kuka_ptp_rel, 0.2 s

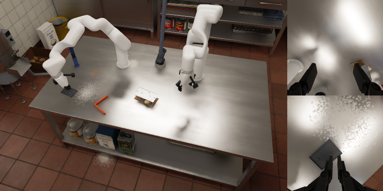R joints -39 32 7 93 0 69 -160, 519 -620 858, -16 18 -97, 79 61 -2, 11. L joints -3 -24 11 143 5 61 55, 400 271 971, 0 0 -100, 77 -64 0, 84. Camera 1519 353 2156, -62 -22 -76, -28 96 -4

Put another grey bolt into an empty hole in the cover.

R: PTP_REL {A1 -0.49, A2 0.42, A3 -1.16, A4 2.75, A5 -1.25, A6 -8.76, A7 -1.04}
